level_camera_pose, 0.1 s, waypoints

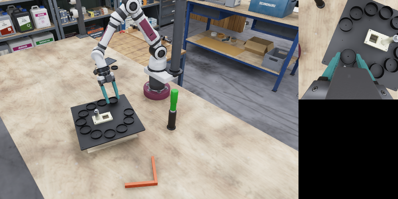R -191 696 906, 25 92 -31, -76 -1 -65, 51. Camera 810, 0 61 79, 100 -1 0
R452674476525592469424499435051

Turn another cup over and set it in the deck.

R453675477525592469424499435047
